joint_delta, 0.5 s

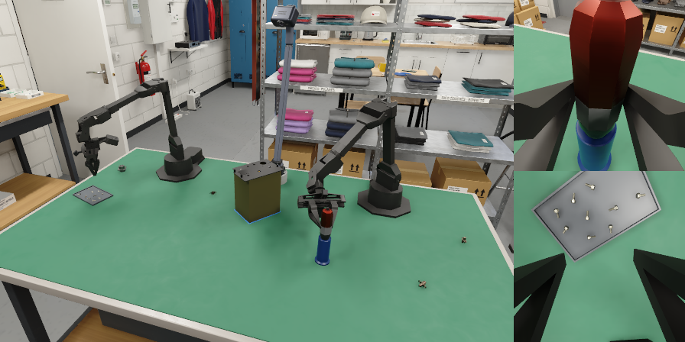R joints -37 4 106 -1 70 10, 348 -690 875, -1 -1 -100, -72 -69 1, 53. L joints 48 13 119 -90 59 -53, 478 273 897, 89 30 -34, 32 -95 -1, 33. Camera 1341 318 1507, -85 -26 -45, -29 96 0

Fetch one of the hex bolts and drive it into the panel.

R509603489502411627458 L500500500500500500495
